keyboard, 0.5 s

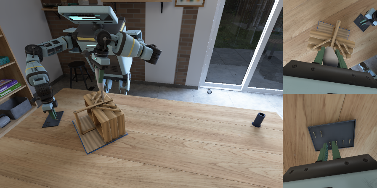R -581 672 771, 0 100 0, -25 0 97, 14. L -223 365 709, -20 97 -15, -61 0 80, 33. Base. Camera 1468, 0 54 84, 100 0 0

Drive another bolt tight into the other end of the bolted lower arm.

R> d9 f7 w2 e1 L> x33
